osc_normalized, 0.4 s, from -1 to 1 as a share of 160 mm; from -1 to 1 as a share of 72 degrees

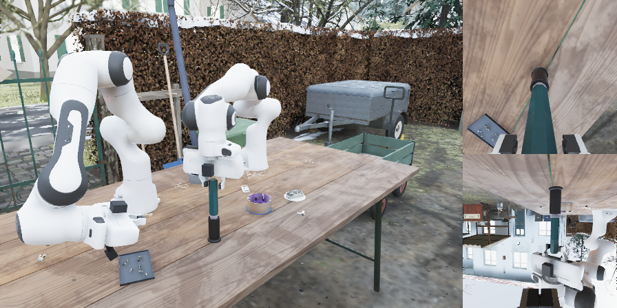R 466 -572 941, 18 96 -23, -98 18 -1, 2. L 463 -300 968, 0 0 -100, 89 46 0, 43. Camera 1232 -954 1387, -69 66 -30, 69 72 0

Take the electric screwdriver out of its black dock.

[0.000, 0.000, 0.000, 0.000, 0.000, 0.000, 1.00, -0.001, 0.000, 0.023, 0.000, 0.000, 0.000, 0.99]
